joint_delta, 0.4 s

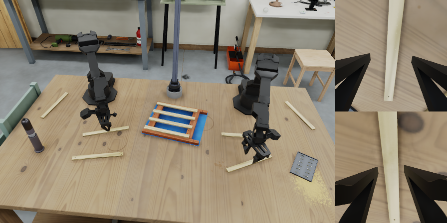R joints 24 8 119 0 53 95, 369 -333 31, -1 0 -100, 95 32 -1, 35. L joints 9 26 85 1 69 -54, 520 396 57, 0 -1 -100, -89 -45 0, 56. Camera 1300 84 1005, -74 -7 -66, -10 100 0

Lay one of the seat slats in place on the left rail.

R483514508500479481499
